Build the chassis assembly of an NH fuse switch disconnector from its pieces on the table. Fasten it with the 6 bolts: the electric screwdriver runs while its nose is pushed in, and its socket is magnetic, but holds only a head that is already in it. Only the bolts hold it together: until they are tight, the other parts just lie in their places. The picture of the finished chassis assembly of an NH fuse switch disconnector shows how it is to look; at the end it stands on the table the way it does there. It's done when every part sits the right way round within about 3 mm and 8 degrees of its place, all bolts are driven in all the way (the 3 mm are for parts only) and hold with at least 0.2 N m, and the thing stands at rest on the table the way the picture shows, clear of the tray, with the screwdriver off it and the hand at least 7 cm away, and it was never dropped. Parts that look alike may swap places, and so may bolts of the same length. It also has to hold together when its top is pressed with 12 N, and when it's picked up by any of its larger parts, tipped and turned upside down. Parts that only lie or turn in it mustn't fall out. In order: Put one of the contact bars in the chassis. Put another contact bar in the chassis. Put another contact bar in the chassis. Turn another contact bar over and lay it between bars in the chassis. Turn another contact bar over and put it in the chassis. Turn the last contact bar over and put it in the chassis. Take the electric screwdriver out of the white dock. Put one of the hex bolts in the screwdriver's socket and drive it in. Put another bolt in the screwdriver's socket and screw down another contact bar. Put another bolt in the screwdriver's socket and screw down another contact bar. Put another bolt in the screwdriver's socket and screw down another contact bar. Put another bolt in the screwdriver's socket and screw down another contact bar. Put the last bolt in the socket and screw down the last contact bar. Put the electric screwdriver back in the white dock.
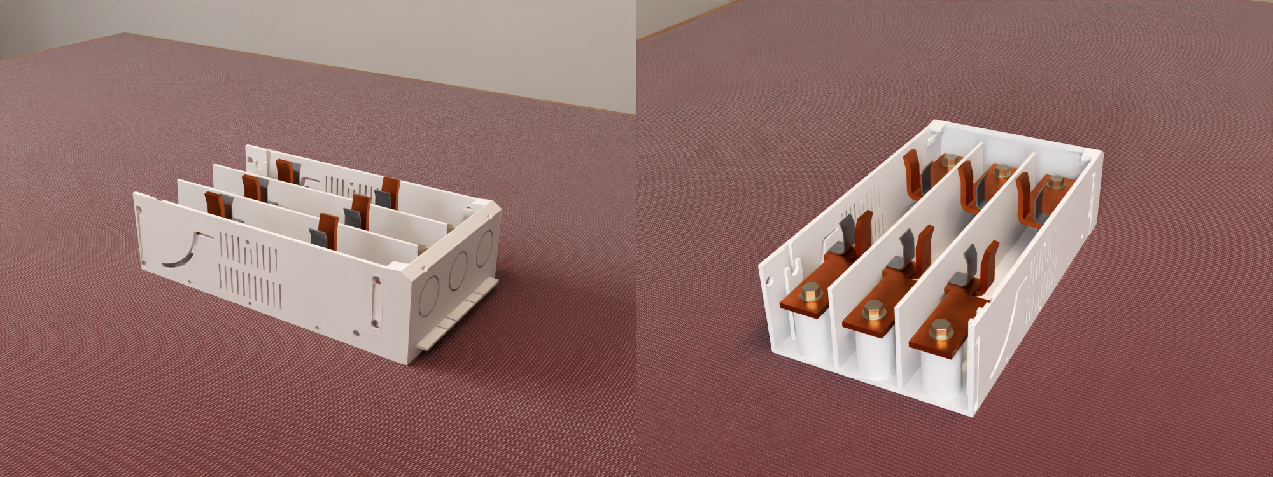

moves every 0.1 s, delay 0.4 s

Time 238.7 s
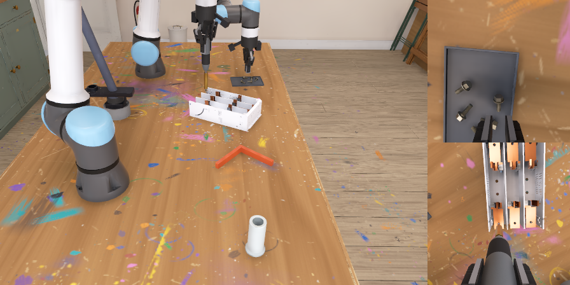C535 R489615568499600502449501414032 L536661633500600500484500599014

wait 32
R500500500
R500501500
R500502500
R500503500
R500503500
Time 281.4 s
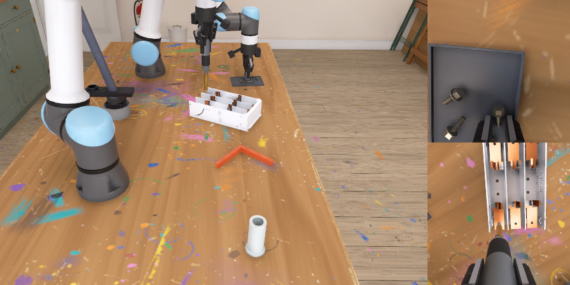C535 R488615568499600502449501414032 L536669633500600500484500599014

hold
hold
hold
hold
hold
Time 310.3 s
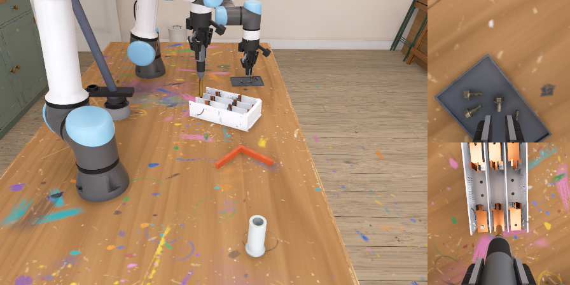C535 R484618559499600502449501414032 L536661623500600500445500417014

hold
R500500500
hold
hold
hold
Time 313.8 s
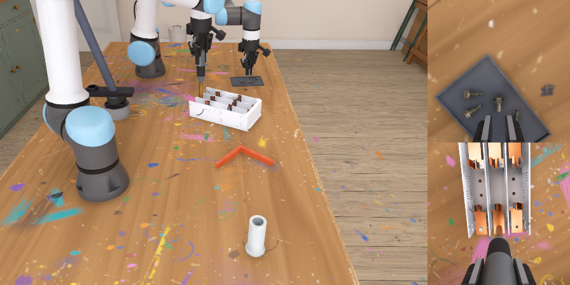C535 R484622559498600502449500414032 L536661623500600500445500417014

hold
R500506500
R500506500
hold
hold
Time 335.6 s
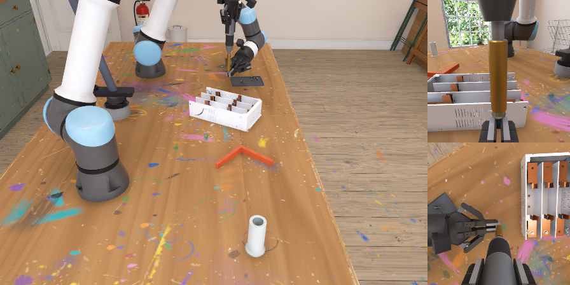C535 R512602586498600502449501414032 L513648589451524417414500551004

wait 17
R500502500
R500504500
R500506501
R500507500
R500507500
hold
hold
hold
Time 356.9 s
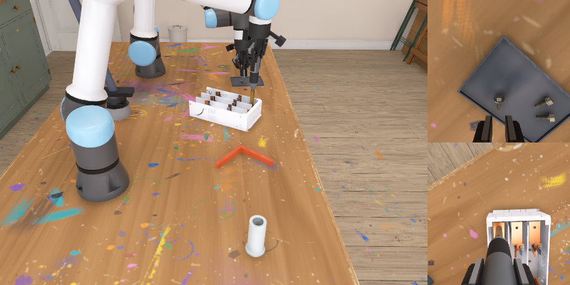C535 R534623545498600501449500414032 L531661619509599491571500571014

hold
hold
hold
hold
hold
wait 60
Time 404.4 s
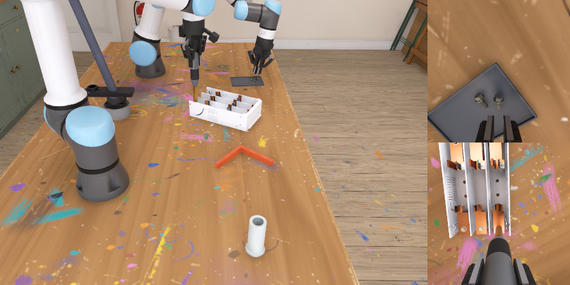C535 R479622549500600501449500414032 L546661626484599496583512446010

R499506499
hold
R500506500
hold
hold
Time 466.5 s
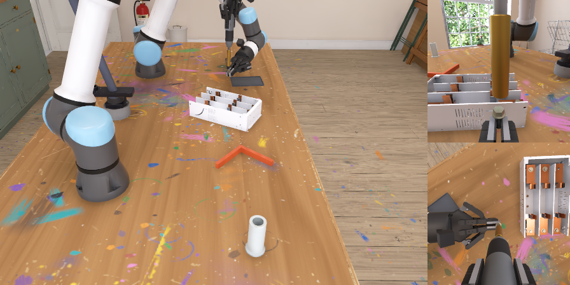C535 R512598587499600500449500414032 L513648589450524417414500551005

hold
hold
hold
hold
hold
hold
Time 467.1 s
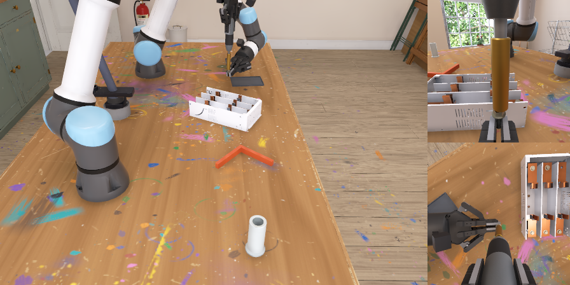C535 R512601587499600500449500414032 L513648589450524417414500551005

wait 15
R501500500
R501501500
R501502499
R501502499
R500502500
R500502500 L500499500
hold
hold
hold
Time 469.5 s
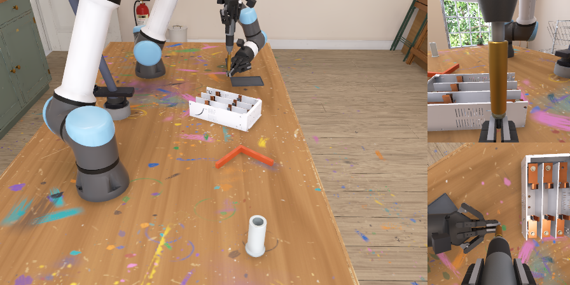C535 R512602587499600501449500414032 L513648589450524417414500551005

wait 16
R500503500
R500504500
R500505500
R500506500
R500506500
R500504500
hold
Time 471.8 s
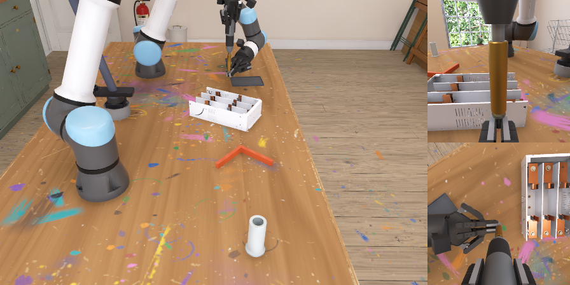C535 R512603587499600500449500414032 L513648589450524417414500551005

hold
R500502500500500500500
hold
hold
hold
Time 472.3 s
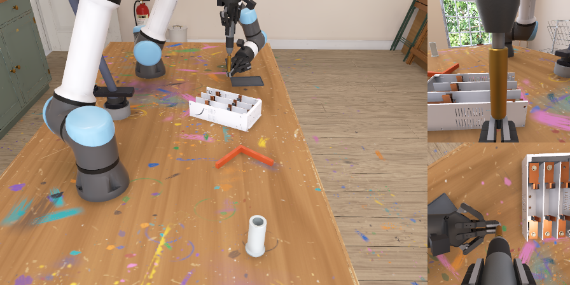C535 R512604587500600501449500414032 L513648589450524417414500551005

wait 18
L500499500500500501514
R499501500
R499499500
hold
hold
R500497499 L501500502
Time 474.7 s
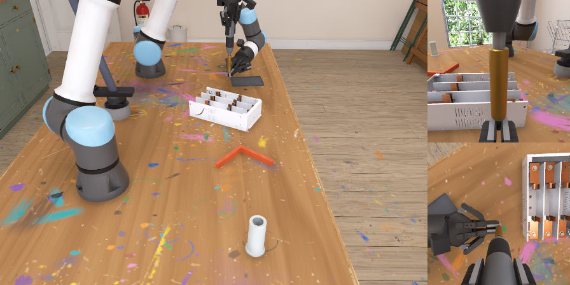C535 R512604587499600501449500414032 L513648589450524417414500551014

R500495499 L503499505
R501492495 L506497510
R502491490 L508495516
R504491480 L512491523
R505493470 L514487529
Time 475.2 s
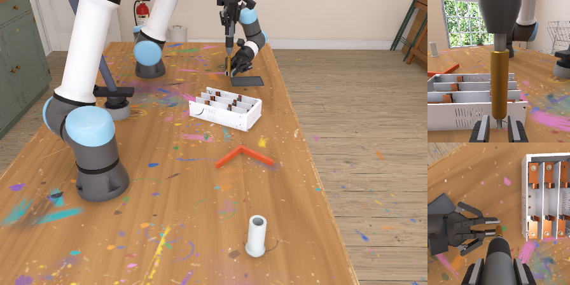C535 R512603587499600500449500414032 L513648590450524417414499551020

R506497461 L514483534
R506501456 L512480536499500500500
R507503453 L512478537
R508503452 L512477536
R507503452 L510480532
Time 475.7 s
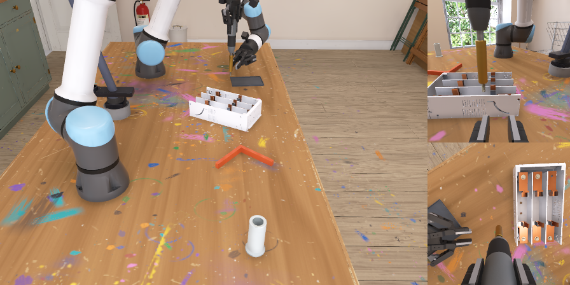C535 R514600576499600501449501414032 L519643602451524417414500551020

R507502453 L508484526
R508503453 L506489517
R508504454 L504494509
R507505460 L501498503
R506508466
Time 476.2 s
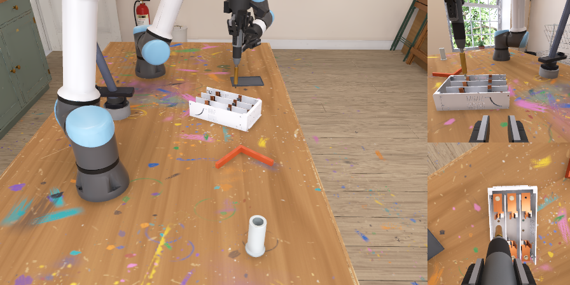C535 R518602550499600501449501414032 L525631621451524416414500550020

R504510477 L500500500
R503510486
R501508494
R501505498
hold
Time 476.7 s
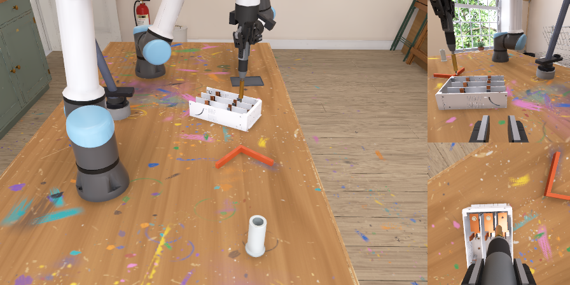C535 R522606528499600501449501414032 L526629625451524416414500551020

hold
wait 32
R500501500
R500504501
R501507501
R501511500
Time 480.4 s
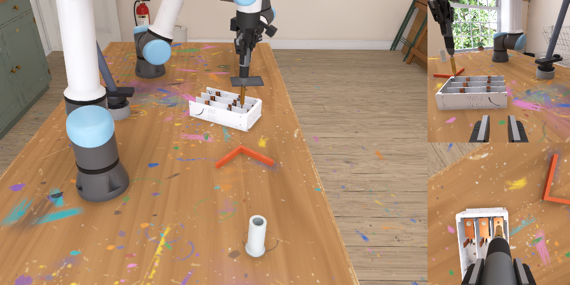C535 R522609526499600501449500414032 L526629625451524416414500551020

R501513500
R500511500
R500506500
R500502500
hold
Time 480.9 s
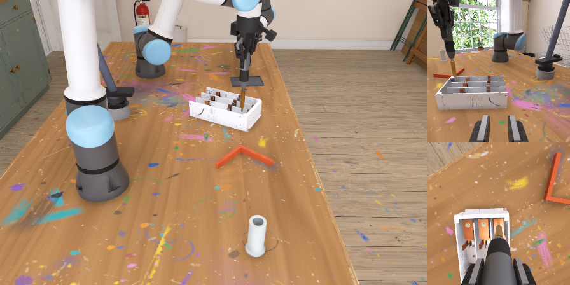C535 R523614526499600501449500414032 L526629625451524416414500551020

hold
R500499500
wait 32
R500501500
R501502500
R501503500
R500502500
R500502500
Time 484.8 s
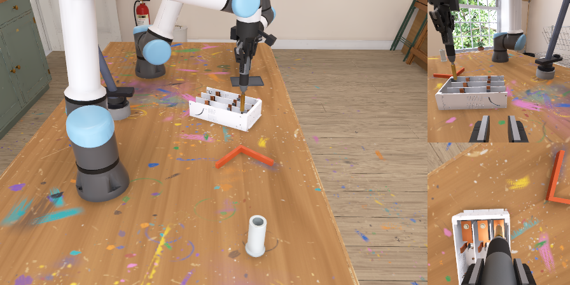C535 R523617526499600501449500414032 L526629625451524416414500551020

R500502500
R500503500
R500502500
R500502500
R500502500
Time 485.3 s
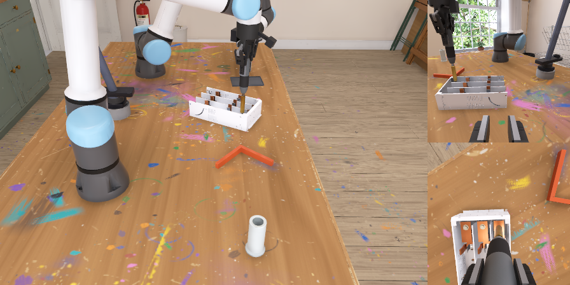C535 R523618526499600501449500414032 L526629625451524416414500551020

hold
hold
hold
hold
hold
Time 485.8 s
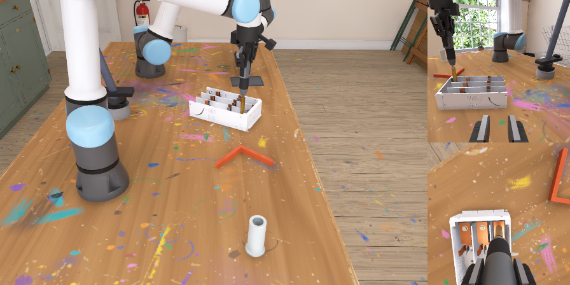C535 R523620526499600501449500414032 L526629625451524416414500551020

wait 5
R499499499
hold
hold
R500500500
hold
hold
hold
hold
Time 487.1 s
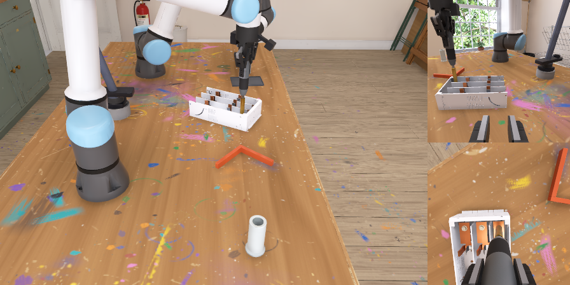C535 R523620526499600501449500414032 L526629625451524416414500551020

hold
hold
hold
R499500500
R499501500
R499503500
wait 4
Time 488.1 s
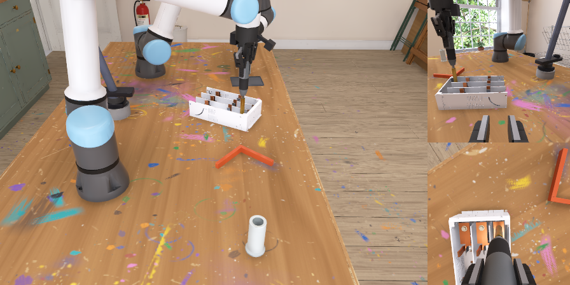C535 R523620526500600501449500414032 L526629625451524416414500551020

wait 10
R500504500
R500505500
R499506500
R499505500
R499505500
hold
R499506500
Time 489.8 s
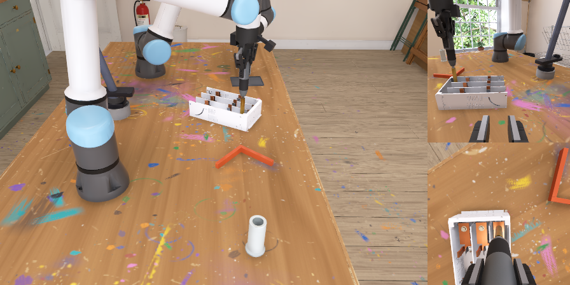C535 R523621526499600501449500414032 L526629625451524416414500551020

hold
R500506500
hold
R499506500
hold
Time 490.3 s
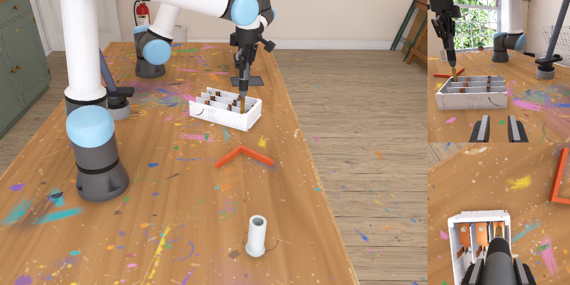C535 R523622526500600500449500414032 L526629625451524416414500551020

R499506500
hold
R499507500
hold
hold
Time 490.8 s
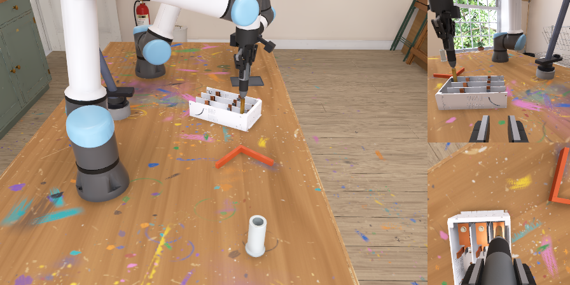C535 R523622526499600500449500414032 L526629625451524416414500551020

hold
hold
hold
R499506500
hold
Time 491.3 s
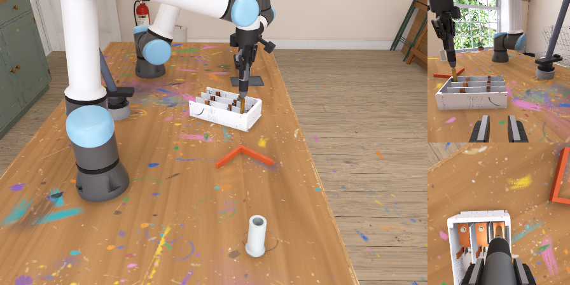C535 R523622526500600500449500414032 L526629625451524416414500551020

R500506500
R500506500
hold
R499506500
R499506500
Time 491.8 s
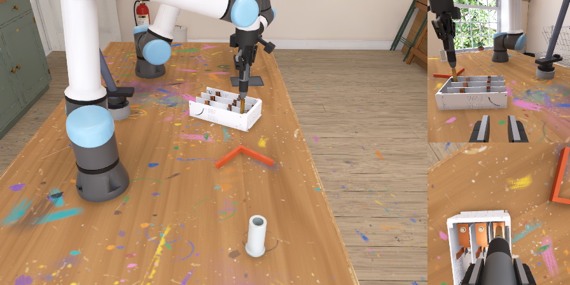C535 R523623526500600500449500414032 L526629625451524416414500551020

R499506500
hold
hold
hold
R499507500
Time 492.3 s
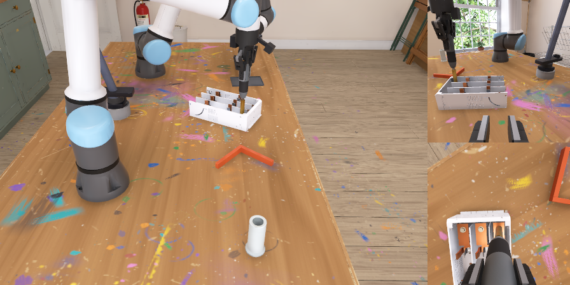C535 R523623526500600500450500414032 L526629625451524416414500551020

hold
hold
hold
hold
hold
hold
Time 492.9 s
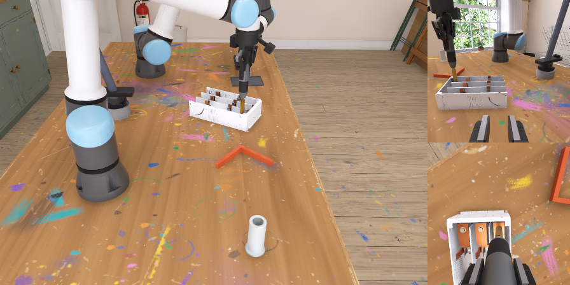C535 R523623526500600500449500414032 L526629625451524416414500551020

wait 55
R500506500
R500504500
R499501500
R499497500
R499493500
R500488499
R500478498
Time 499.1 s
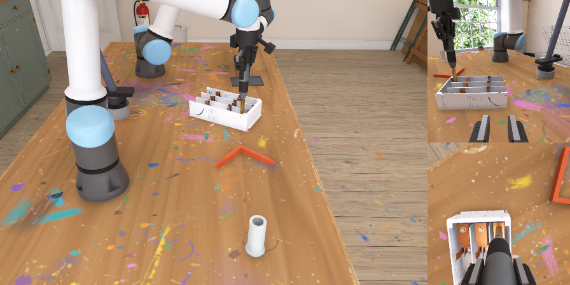C535 R523623526499600500449500414032 L526629625451524416414500551020

R501475494
R501475486
R500480475
R500486464
R500492455
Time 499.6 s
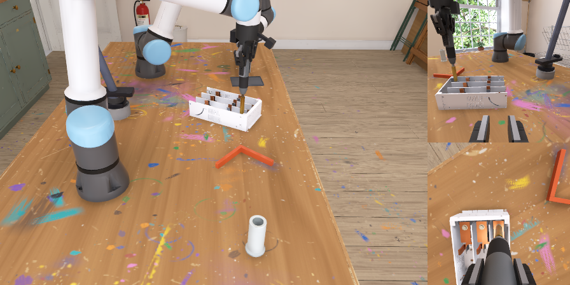C535 R522619526499600501449500414032 L526629625451524416414500551020

R499495452
R499495451
R499495449
R499495449
R499496450
